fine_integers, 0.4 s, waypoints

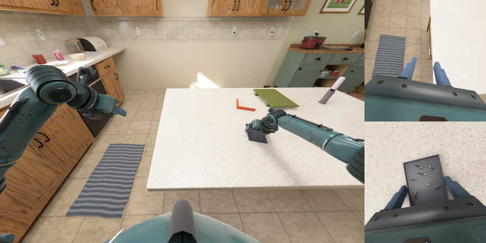R 648 -445 15, 49 -13 -86, -25 -97 0, 96. L 491 246 262, 64 -11 -76, -17 -98 0, 45. Base. Head 0 39. Camera 115 0 521, 78 0 -63, 0 -100 0
64846,-44518,1545,29457,-3761,8001,9591,49072,24620,26179,28882,-2551,10564,4503,0,0,0,13,6786

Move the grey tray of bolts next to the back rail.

64844,-44522,2145,29462,-3761,8007,8575,49051,24603,26196,28882,-2552,10563,4503,-9,17,-1,-12,6786
